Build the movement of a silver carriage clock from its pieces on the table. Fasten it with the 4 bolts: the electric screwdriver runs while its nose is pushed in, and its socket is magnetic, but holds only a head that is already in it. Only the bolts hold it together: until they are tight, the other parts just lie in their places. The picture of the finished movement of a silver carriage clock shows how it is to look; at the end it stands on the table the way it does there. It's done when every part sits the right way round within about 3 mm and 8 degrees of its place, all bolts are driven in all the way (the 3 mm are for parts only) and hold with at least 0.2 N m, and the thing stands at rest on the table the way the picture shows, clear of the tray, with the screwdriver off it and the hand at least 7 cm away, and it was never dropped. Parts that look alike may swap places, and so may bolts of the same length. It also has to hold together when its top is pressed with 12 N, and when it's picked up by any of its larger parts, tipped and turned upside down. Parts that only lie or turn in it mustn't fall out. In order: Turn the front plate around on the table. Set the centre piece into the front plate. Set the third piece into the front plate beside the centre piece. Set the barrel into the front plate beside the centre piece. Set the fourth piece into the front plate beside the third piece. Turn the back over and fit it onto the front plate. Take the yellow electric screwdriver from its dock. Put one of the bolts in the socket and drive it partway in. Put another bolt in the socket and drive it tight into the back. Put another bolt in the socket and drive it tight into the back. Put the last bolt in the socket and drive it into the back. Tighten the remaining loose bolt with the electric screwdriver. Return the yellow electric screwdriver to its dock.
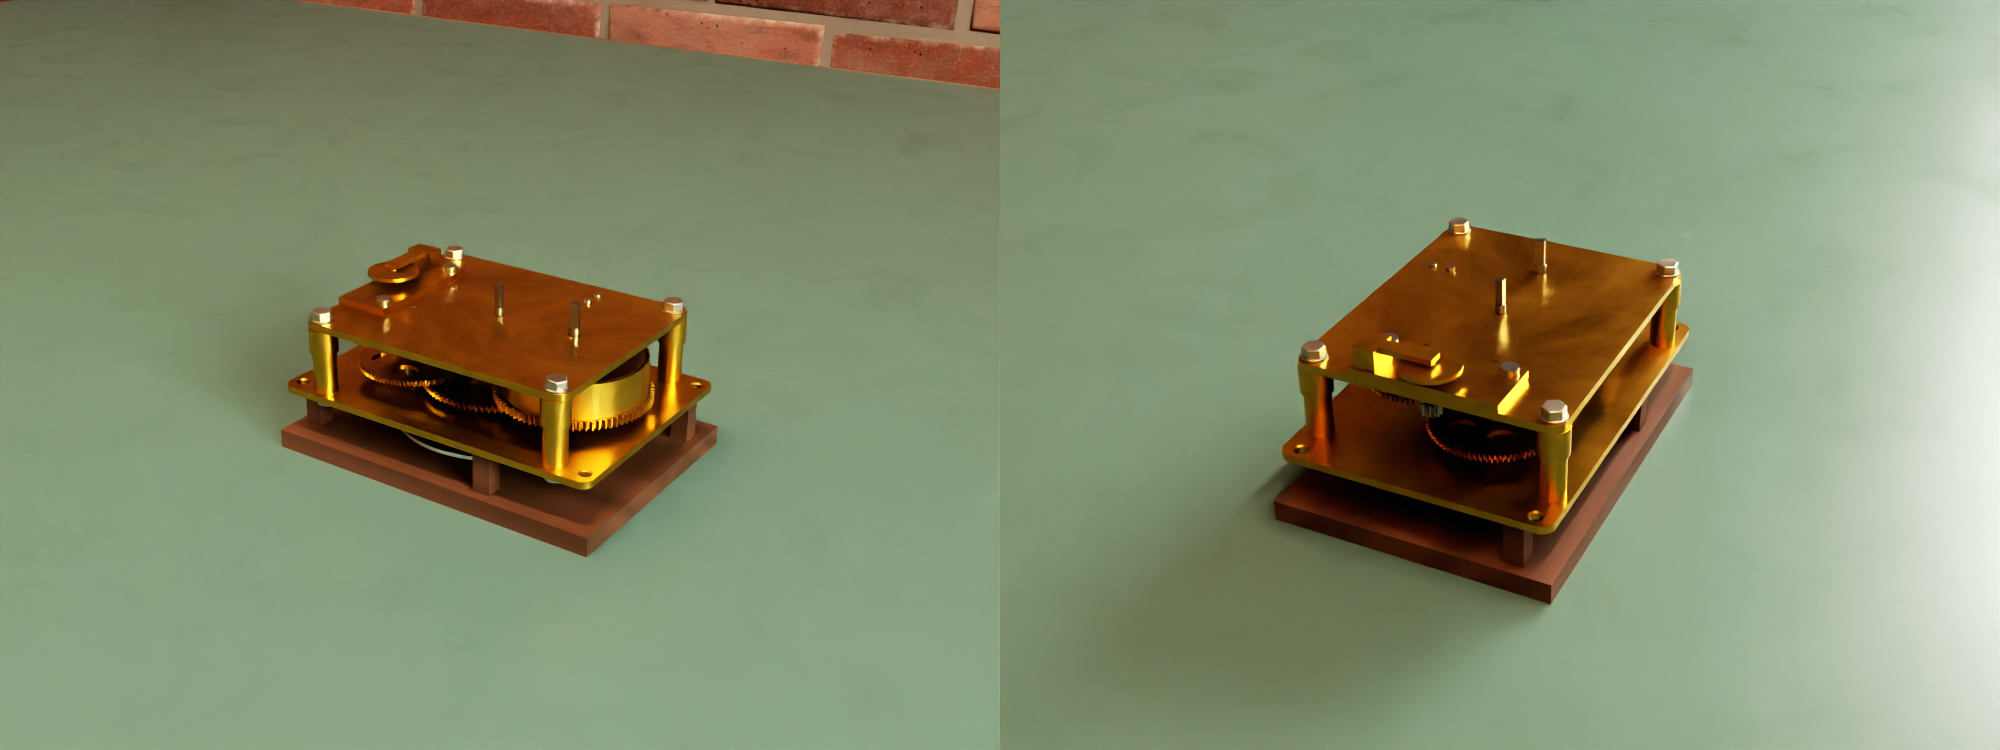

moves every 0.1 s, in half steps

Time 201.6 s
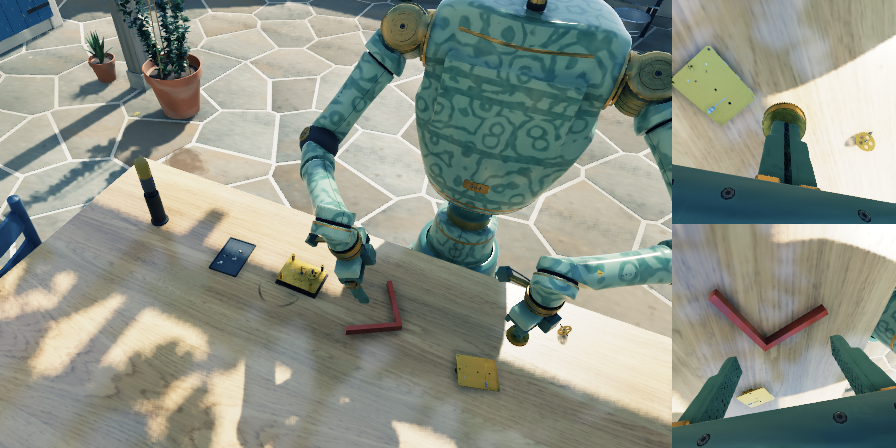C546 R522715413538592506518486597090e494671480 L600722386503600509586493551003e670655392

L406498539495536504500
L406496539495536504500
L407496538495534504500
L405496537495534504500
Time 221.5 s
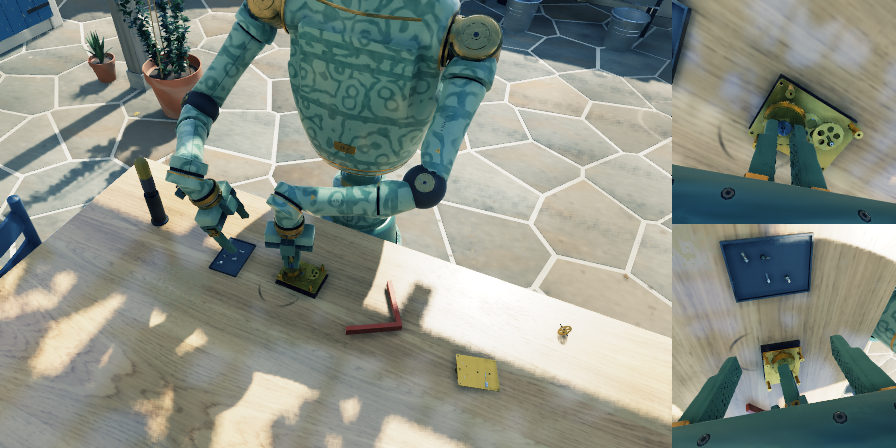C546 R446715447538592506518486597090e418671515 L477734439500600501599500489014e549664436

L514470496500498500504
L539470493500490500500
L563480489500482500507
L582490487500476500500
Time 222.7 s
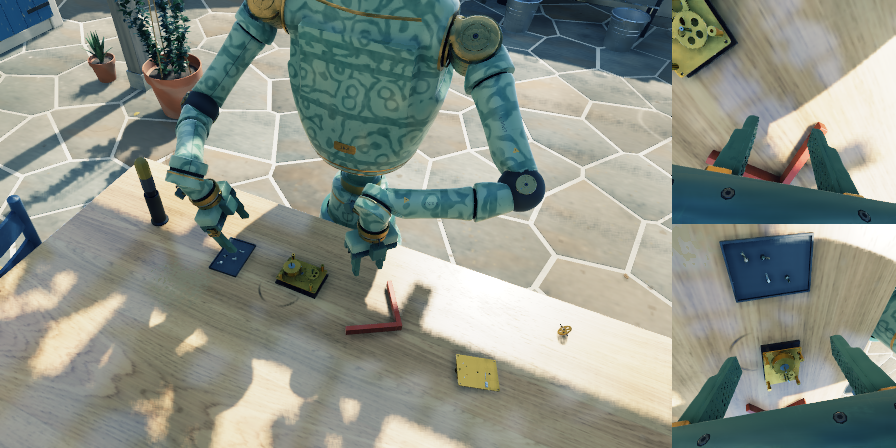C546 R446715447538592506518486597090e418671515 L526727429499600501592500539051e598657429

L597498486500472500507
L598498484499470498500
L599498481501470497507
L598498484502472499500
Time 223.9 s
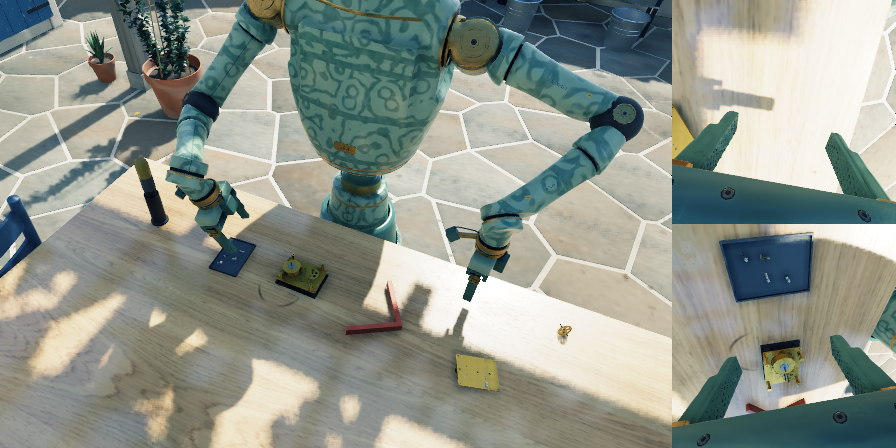C546 R446715448538592506518486597090e418671515 L589726418499600500551501586089e640628449

L567498487500480500500
L543498493500488500500
L525498497500494500500
L511500499
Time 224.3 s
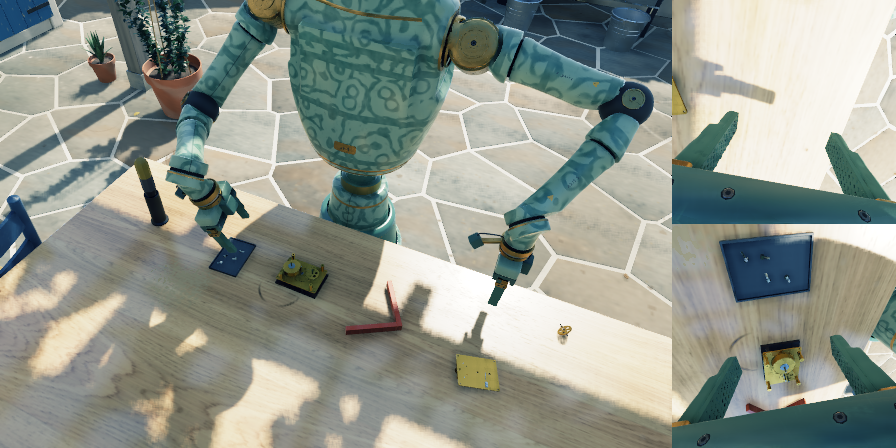C546 R446715448538592506518486597090e418671515 L599726416499600499541501591089e643623452

L503500501500498500505
L500500500
L500500500500500500496
hold
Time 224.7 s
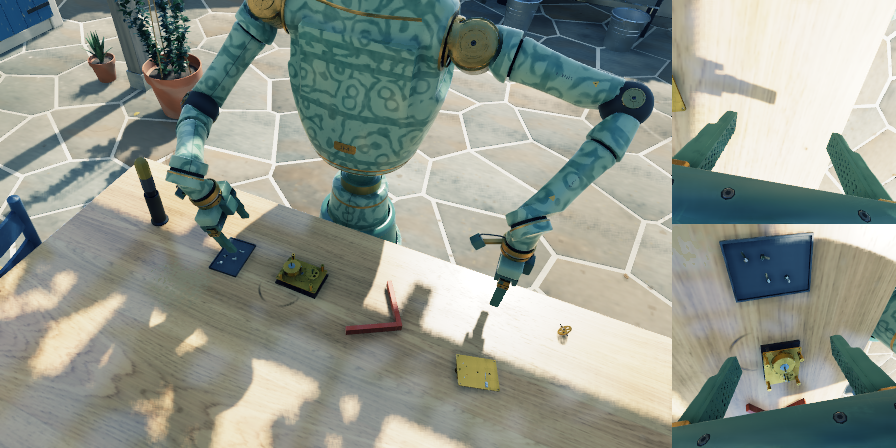C546 R446715448538592506518486597090e418671515 L600726416499600499541501591090e643623452

hold
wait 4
B500503500
B500510500
B500520500
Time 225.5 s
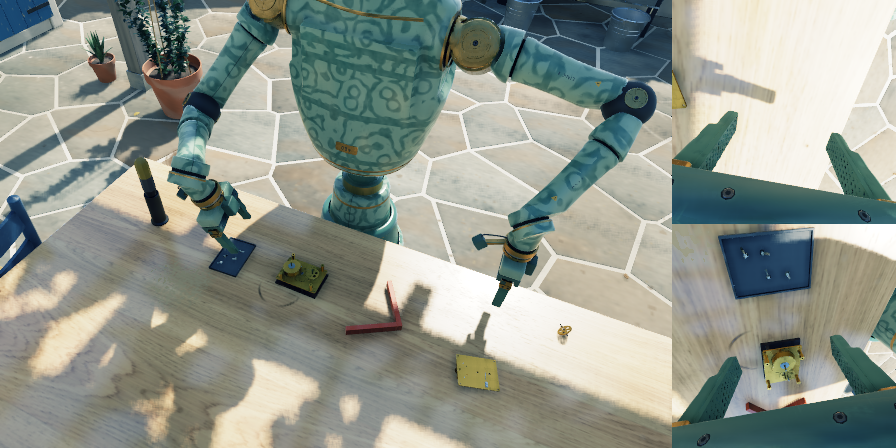C546 R448715447538592506518486597090e420671514 L602725415499600499541501591090e644623452

B500530501
B499537501
B499543501
L501498502 B500547501
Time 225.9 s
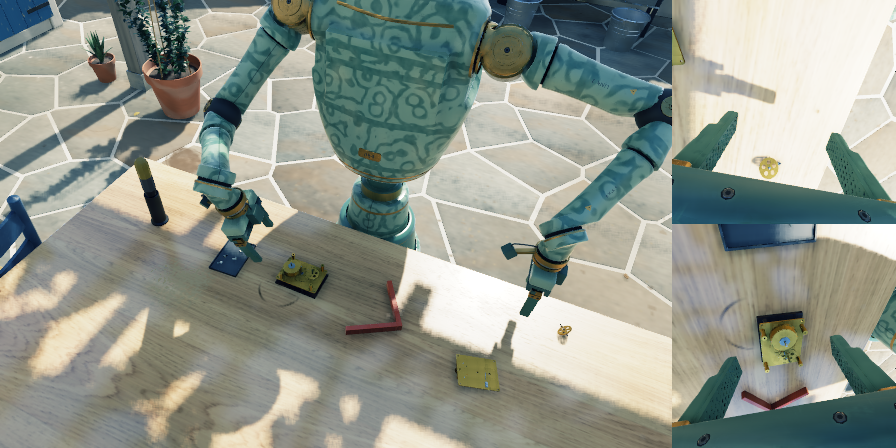C546 R464715440538592506518486597090e434671508 L617726409499600499541501591090e658623446

B500548501
B499546501
B499542501
B500537500
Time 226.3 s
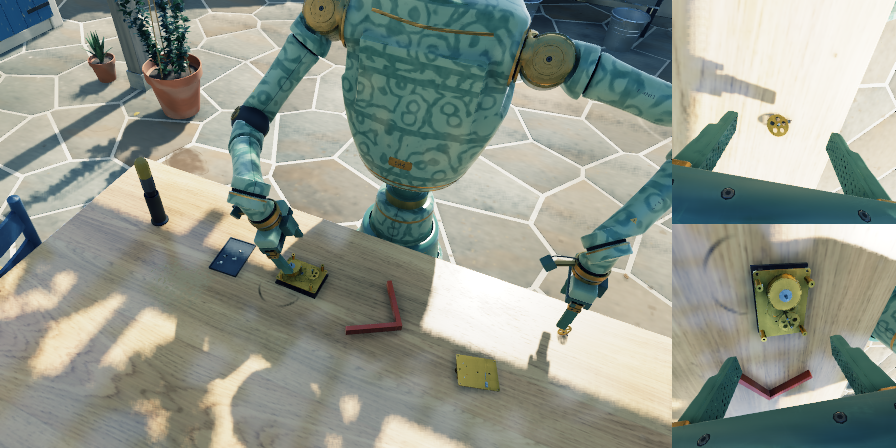C546 R482715432538592506518486597090e451671499 L635726401499600499540501592090e676623439

B500529500
B500519500
B500509501
hold
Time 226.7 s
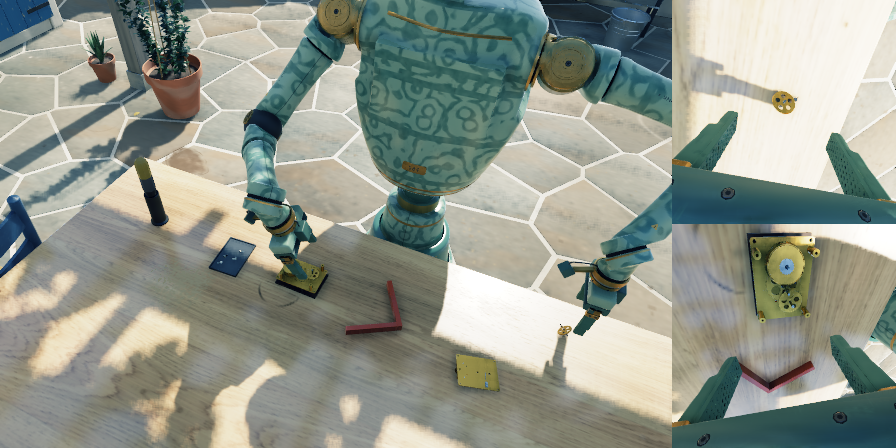C546 R488715429538592506518486597090e459671496 L641726398499600499540501592090e684623435

hold
hold
hold
hold
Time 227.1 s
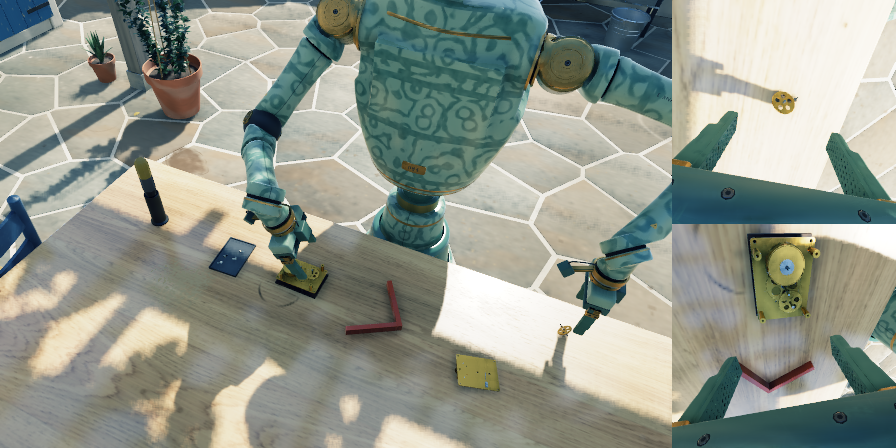C546 R488715429538592506518486597090e459671496 L641726398499600499540501592090e684623435

hold
hold
hold
hold
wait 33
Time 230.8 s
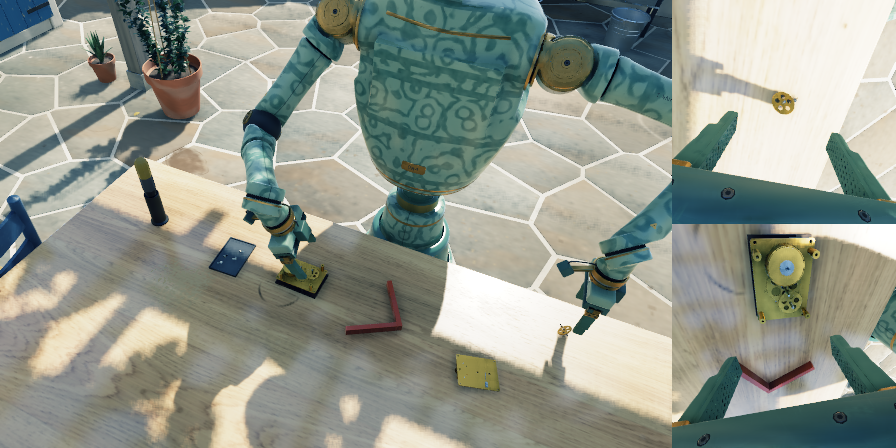C546 R488715429538592506518486597090e459671496 L641726398499600499540501592090e684623435

L500500500500500500503
L499500503498502496500
L497502503495506494492
L495508504490512487500
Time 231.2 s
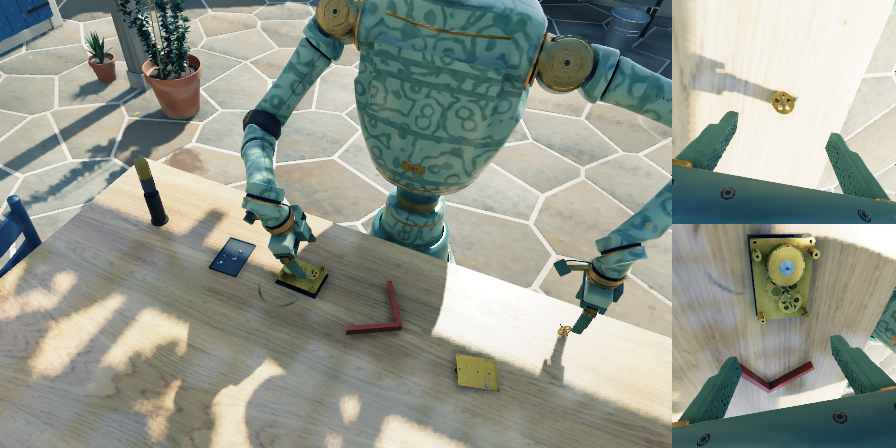C546 R488715429538592506518486597090e459671496 L641726399502600497543502590085e684624435

L492512506485520481490
L489516509481526471500
L487518510477530464493
L485518511475532459500
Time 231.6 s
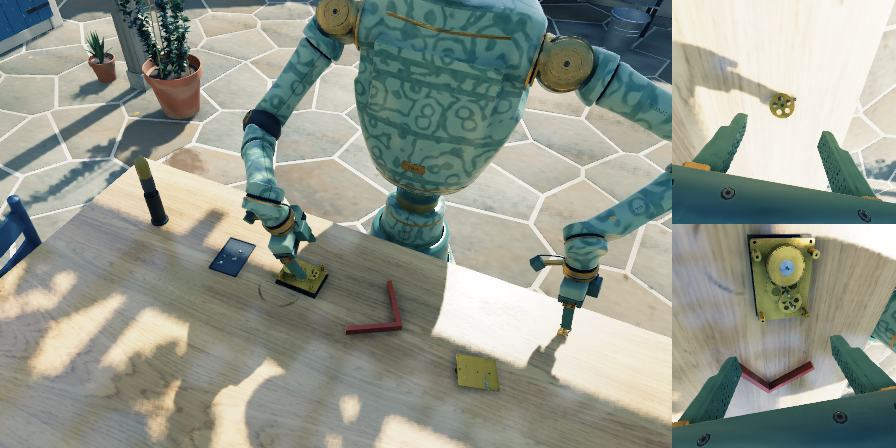C546 R488715429538592506518486597090e459671496 L639729400519597483558503582072e681631432

L485518511476534456494
L485518511479532453500
L485516511480530452496
L484512509485526456500
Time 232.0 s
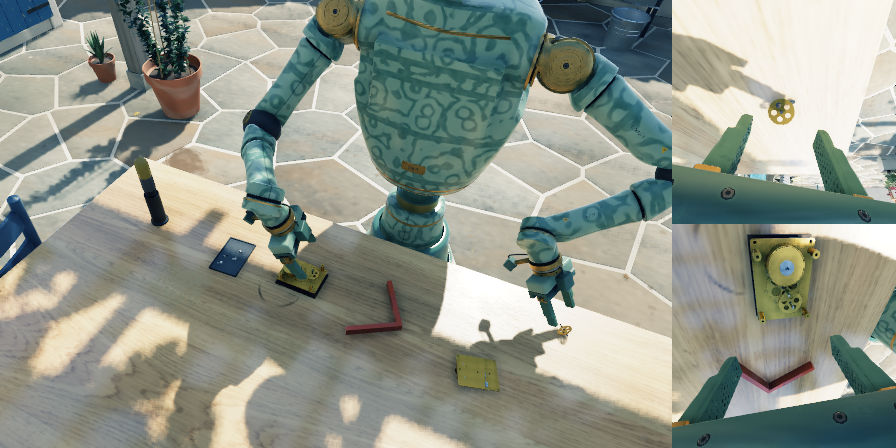C546 R488715429538592506518486597090e459671496 L636734403545580460576490564062e673647430

L488510508490520463500
L492506506492514473500
L494504507494508481500
L497502503498504490500
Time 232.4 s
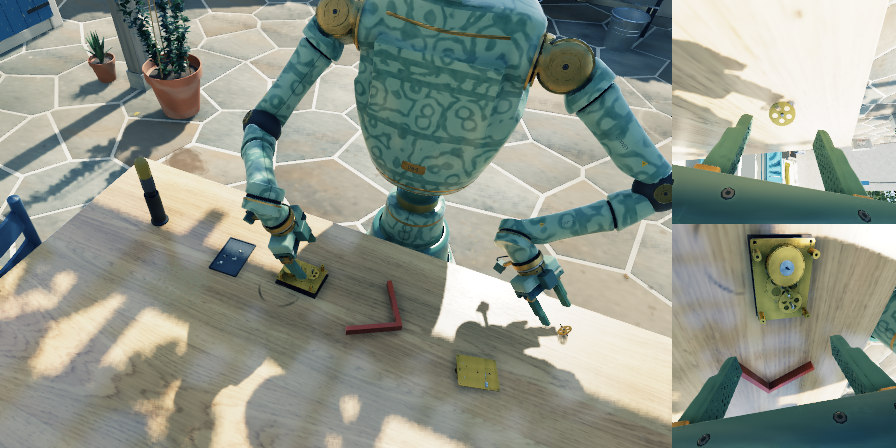C546 R488715429538592506518486597090e459671496 L634735404554569452579479558062e666657430

L498502501500502496503
L500500500
L501500502500500500495
hold
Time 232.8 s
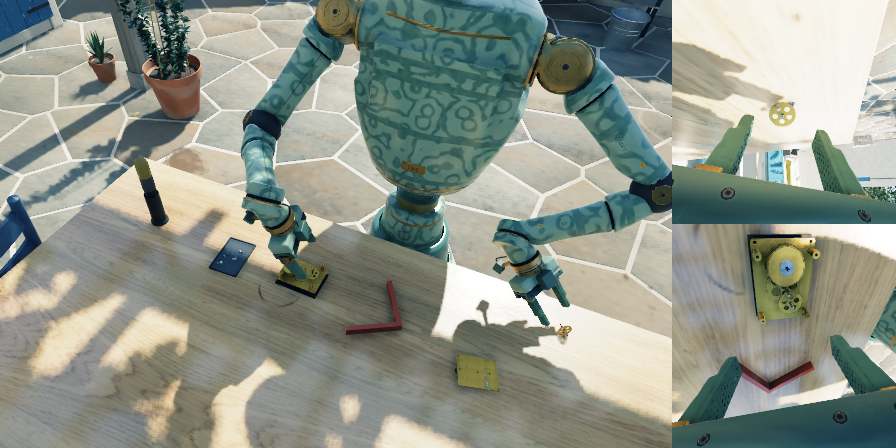C546 R488715429538592506518486597090e459671496 L634735404555568451579478558060e665658430

hold
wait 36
L500500500500500500492
L503502497
L505504496500500500478
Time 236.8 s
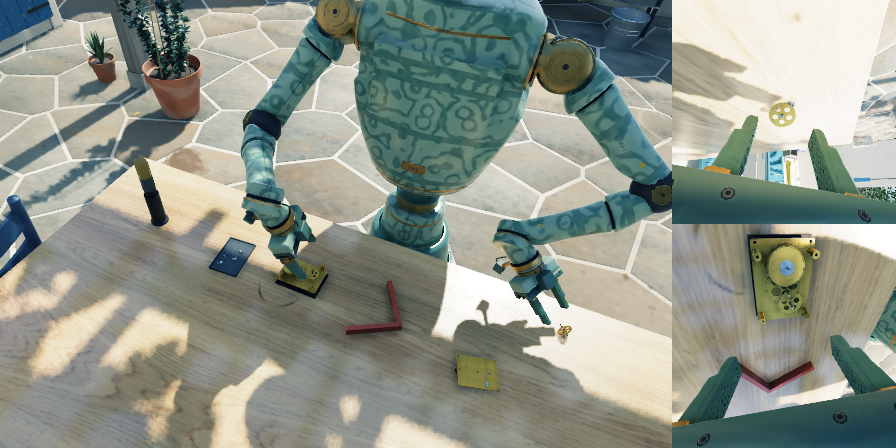C546 R488715429538592506518486597090e459671496 L634735404554569452579478558052e665658430

L509510491
L514516487500500500482
L517520484
L517520484500502500500
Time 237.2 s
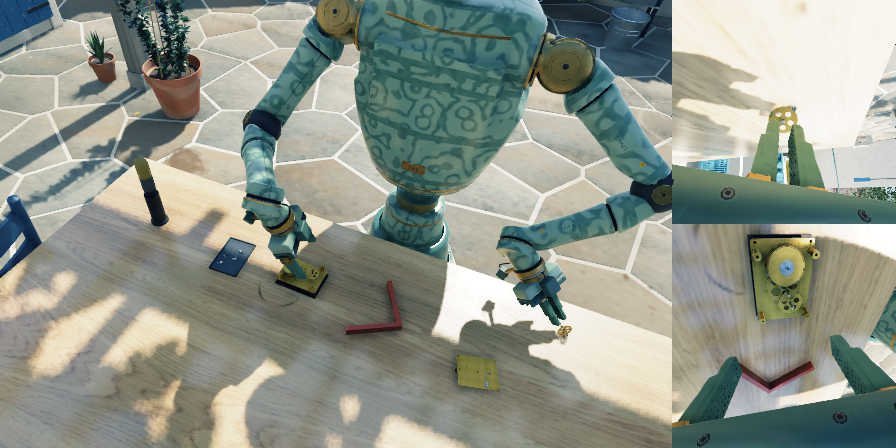C546 R488715429538592506518486597090e459671496 L636738402555568452579478558011e665658429

L516518486
L513514490
L508510494
L505506496500500500503
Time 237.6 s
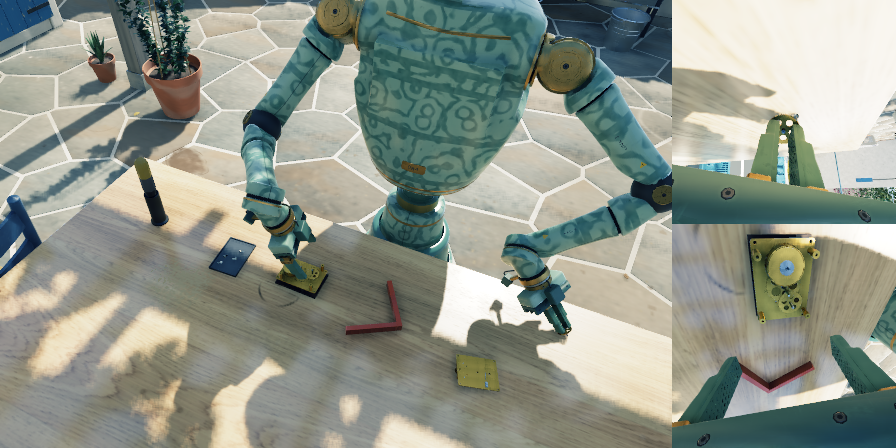C546 R488715429538592506518486597090e459671496 L639742399554568451579478557011e665657429

hold
L502500499500500500496
hold
L500500500500500500491
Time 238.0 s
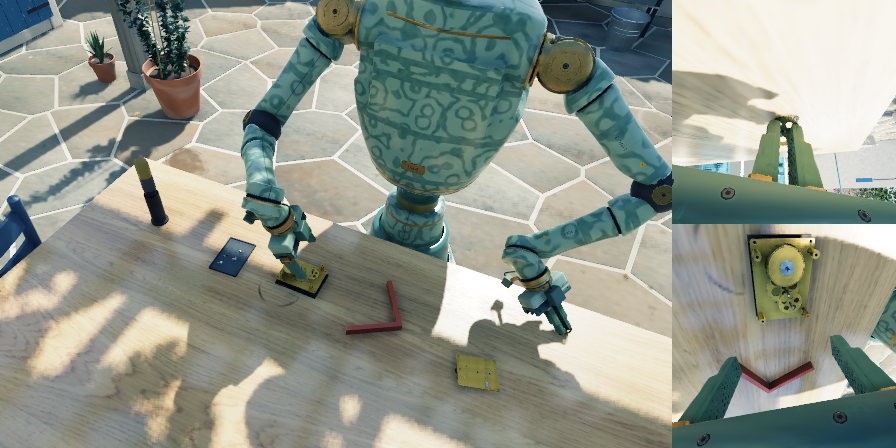C546 R488715429538592506518486597090e459671496 L640742398554568451579478557010e665657429

hold
hold
hold
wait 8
L501490502
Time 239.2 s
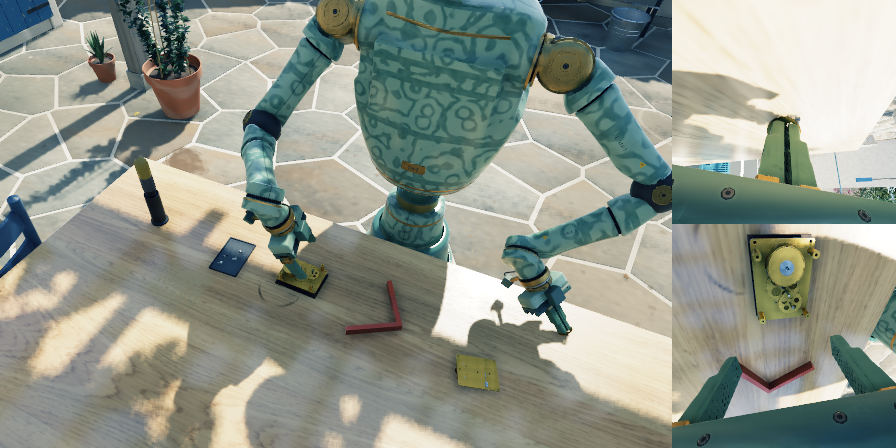C546 R488715429538592506518486597090e459671496 L639742399554568451579478557003e665657429

L500476500
L500448500
L492428501502502499500
L475436503510506498500e508474488
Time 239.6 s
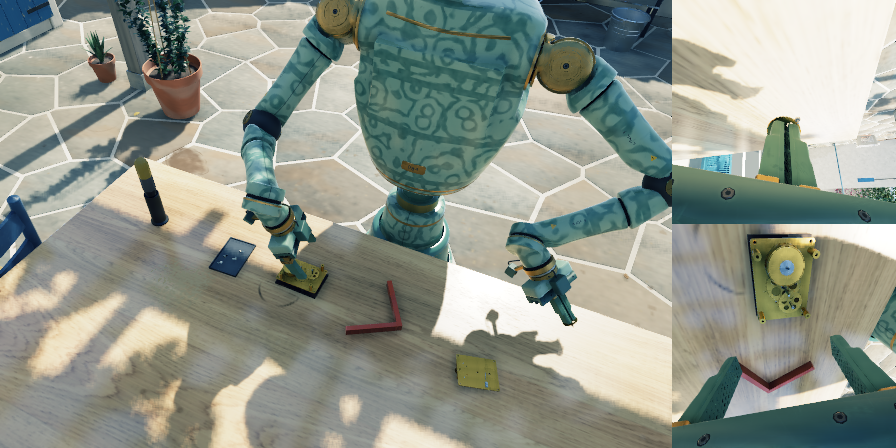C546 R488715429538592506518486597090e459671496 L639733399554569451580478556003e669653429

L455456503518510496500
L434480505524516496500
L422492507530520498500
L418498508531520497500
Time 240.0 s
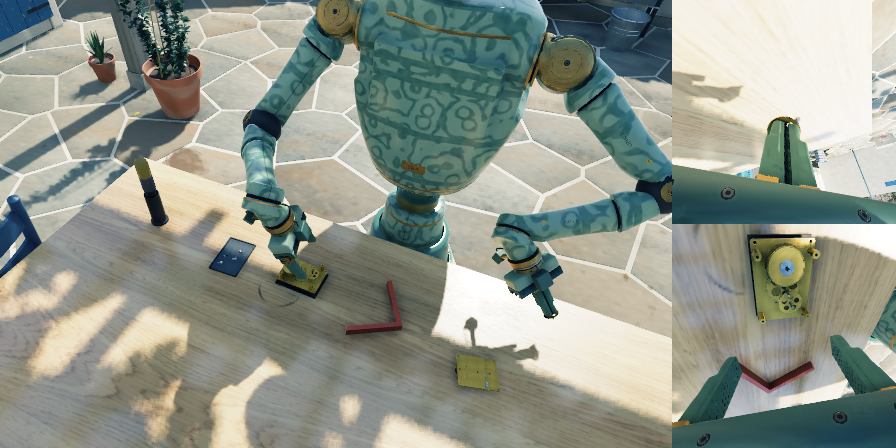C546 R488715429538592506518486597090e459671496 L624727400550577459585466540003e664654425

L418498508530522499500
L419498510530524499500
L419496510530524499500
L419496510529524502500
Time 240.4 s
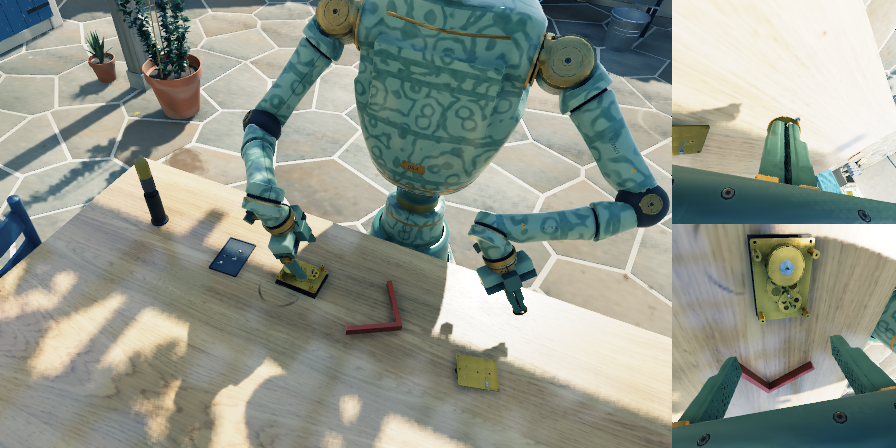C546 R488715429538592506518486597090e459671496 L606727403544584469590459516003e653659420

L418496508529524502500
L418496508530524504500
L416496507528526505500
L417496511527526506500
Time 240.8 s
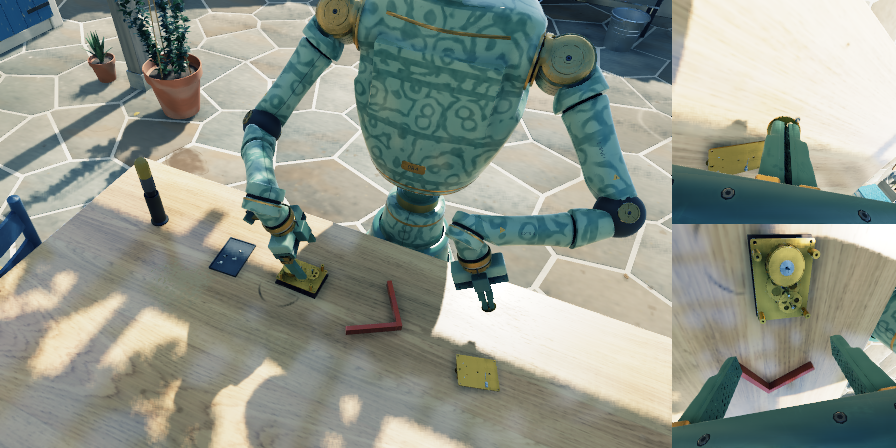C546 R488715429538592506518486597090e459671496 L591726404538590479591460494003e641661416

L417496511527526506500
L419496510526526508500
L420496512526528508500
L419494510524528509500
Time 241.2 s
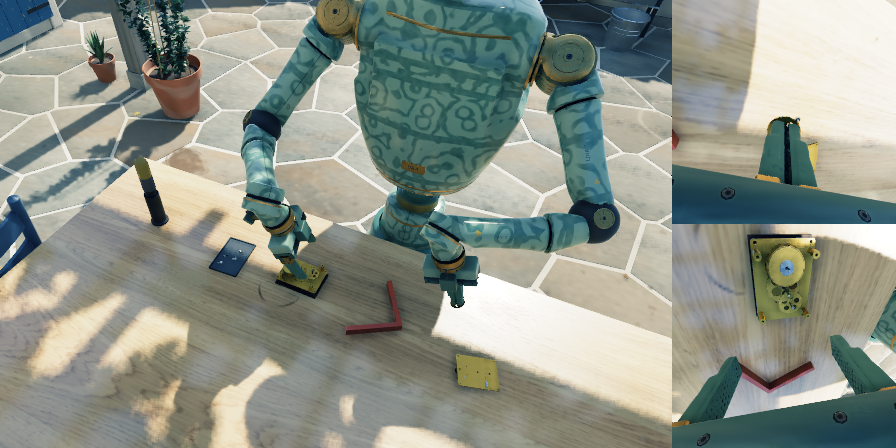C546 R488715429538592506518486597090e459671496 L571725407530595492588469465003e629663413

L417494511525528511500
L417494511523528512500
L419494510523528512500
L421494509521528512500
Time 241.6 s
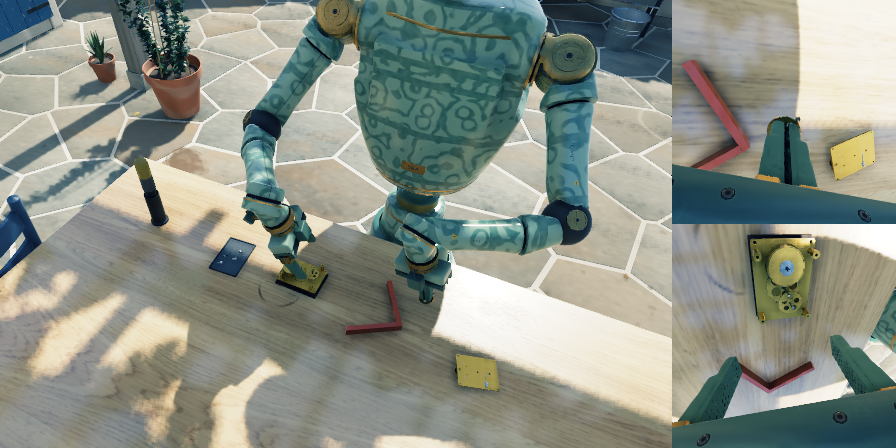C546 R488715429538592506518486597090e459671496 L554724409522597503581483443003e616665413

L419494510522528514500
L417494511521530517500e439510516
L419494510518528516500
L427496509516526515500
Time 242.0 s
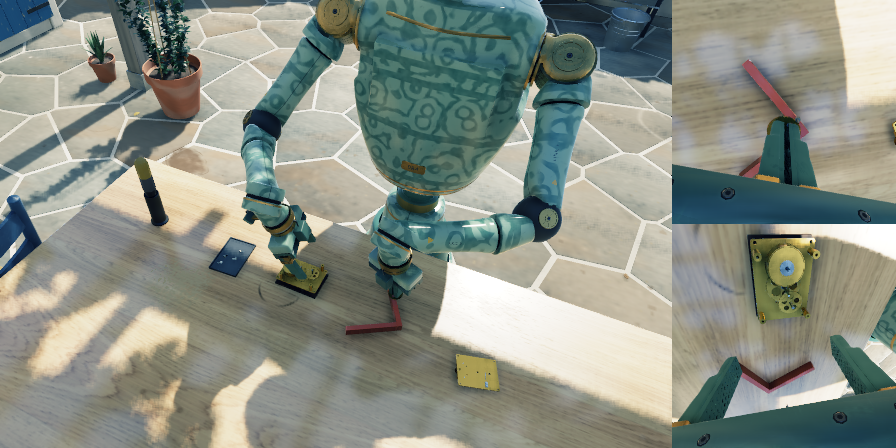C546 R488715429538592506518486597090e459671496 L537723412514598514568501426003e602666416

L437496506513522514500
L456496504509516511500
L472498502505510506500
L487498501502504504500
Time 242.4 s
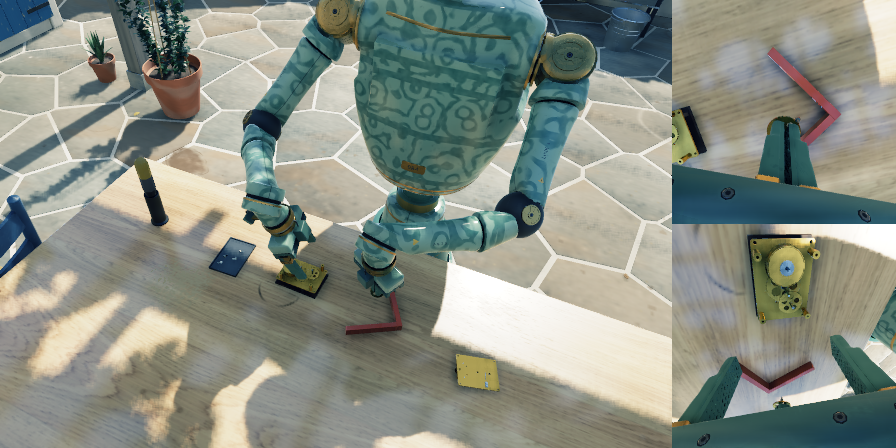C546 R488715429538592506518486597090e459671496 L529722412510598519559510420003e594665418

hold
hold
L502500499
hold
B500498500
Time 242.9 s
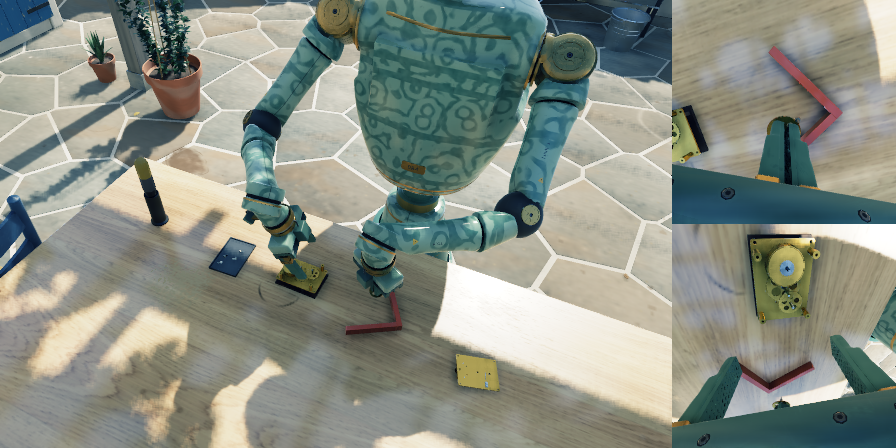C546 R488715429538592506518486597090e459671496 L528722412509598519559510420003e594665418

B500491500
B500481500
B500470499
B500461499
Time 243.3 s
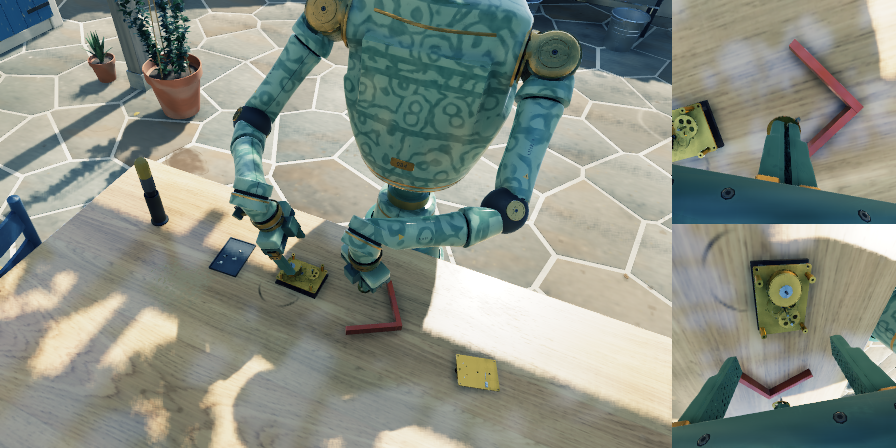C546 R479715433538592506518486597090e453671499 L519722416509598519559511420003e587665421

B501453499
B501450499
B500450500
B500452500
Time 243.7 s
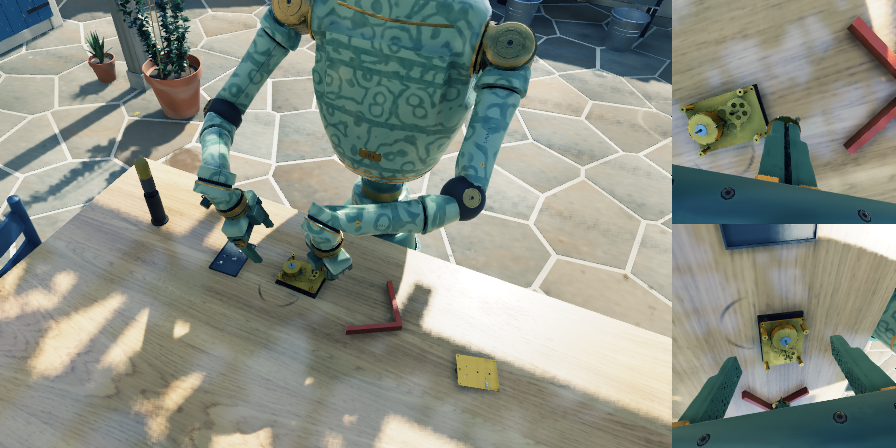C546 R460715441538592506518486597090e434671507 L500722425509598519559510420003e568665429

B500457499
B500466499
B500476500
B500487500
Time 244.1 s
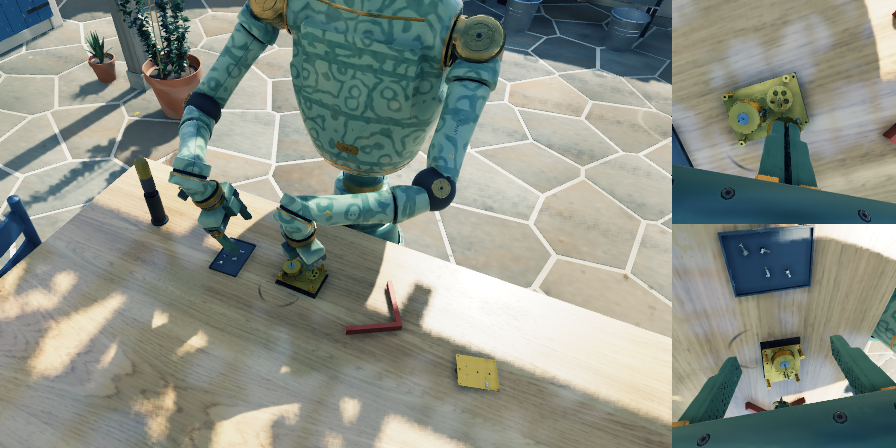C546 R447715447538592506518486597090e420671513 L488722430509598519559510420003e555665435

hold
hold
hold
hold
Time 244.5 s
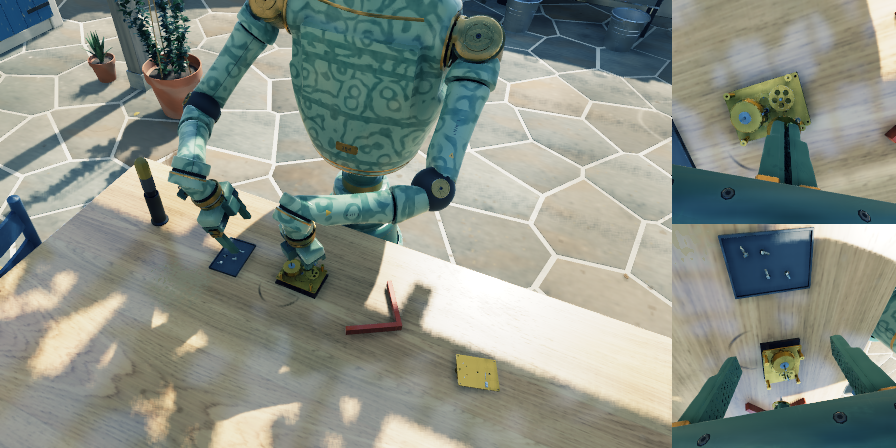C546 R447715447538592506518486597090e419671514 L488722430509598519559510420003e554665436

hold
hold
hold
hold
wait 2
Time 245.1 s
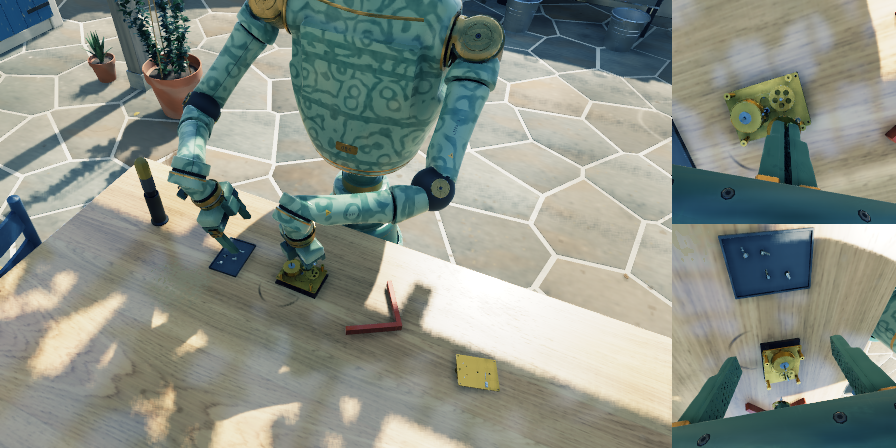C546 R447715447538592506518486597090e419671514 L488722430509598519559510420003e554665436

hold
L501510502
L503526503
L503534503
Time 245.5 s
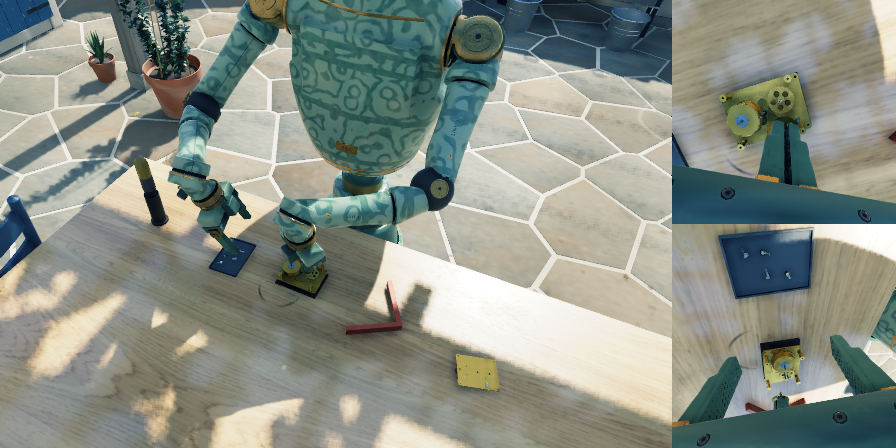C546 R447715447538592506518486597090e419671514 L488726431509598519559510420003e554666437

L502534504
L499532503
L501528502
L501518502
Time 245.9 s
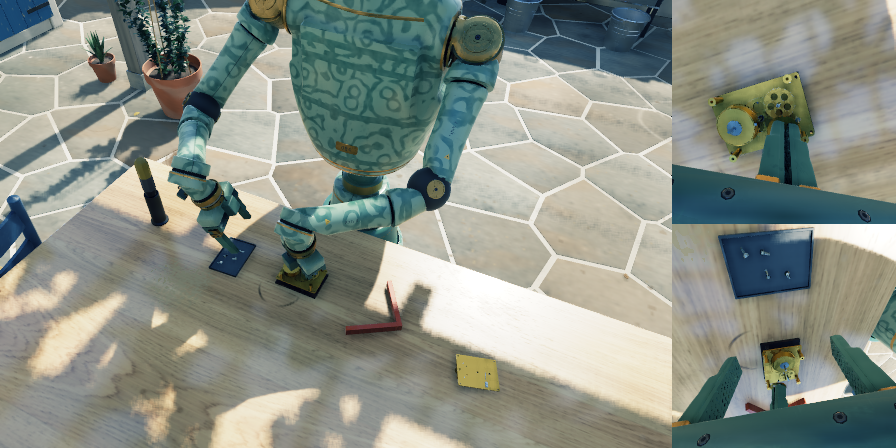C546 R447715447538592506518486597090e419671514 L488732431509598519559510420003e553668439

L501512502
hold
hold
hold
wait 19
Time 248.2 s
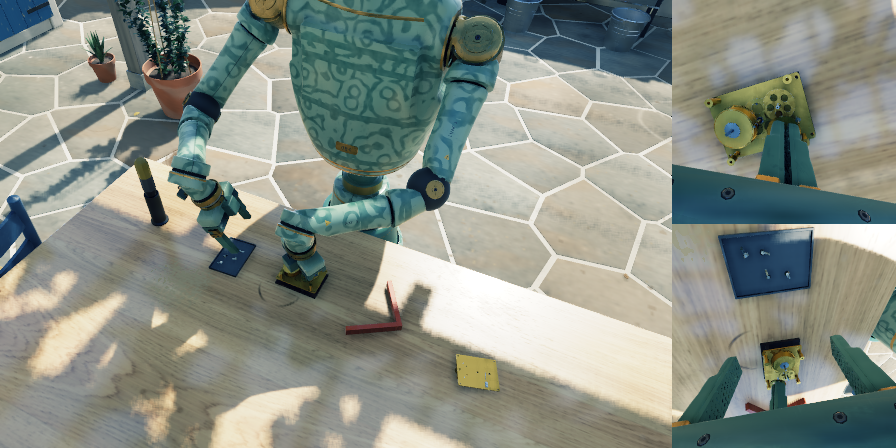C546 R447715447538592506518486597090e419671514 L488734431509598519559510420003e553669440

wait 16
L500500500
L502502499500498500500
L502502499
L503504501500496500500
L503504501500496500500
